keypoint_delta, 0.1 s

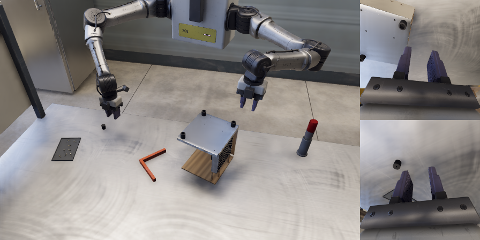R -326 854 1072, 0 100 -1, 89 0 -45, 33. L 254 641 860, 0 100 0, 89 0 -45, 33. Base. Camera 960, 0 64 77, 100 1 0

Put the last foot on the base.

R455519511501500501501500501 L500500500500501500500501500 B500500500
